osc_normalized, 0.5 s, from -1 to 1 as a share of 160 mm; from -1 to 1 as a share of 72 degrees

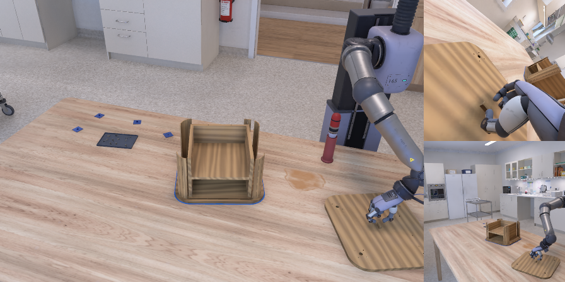R 569 -223 26, 0 0 -100, -3 -100 0, 11, tips 14 23 91, 14 56 92, 5 37 62, -9 34 55. Base. Camera 1371 -843 912, -82 10 -56, 11 99 1

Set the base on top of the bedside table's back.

[0.007, 0.003, -0.079, 0.000, 0.000, 0.000, 0.73, 0.000, 0.000, 0.000, 0.000, 0.000, 0.000, 0.000, 0.000, 0.000, 0.000, 0.000, 0.000, 0.000, 0.000, 0.000]
